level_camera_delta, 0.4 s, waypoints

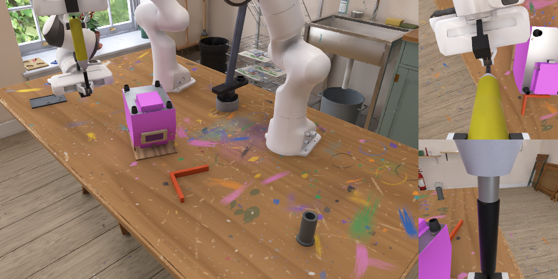R -398 501 1081, 51 16 -85, -86 0 -52, 2. L -394 284 1074, 1 100 -1, 93 -1 37, 34. Camera 735, 0 54 84, 100 0 0

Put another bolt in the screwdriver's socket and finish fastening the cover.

R500498499500500500502 L500501499500479501466
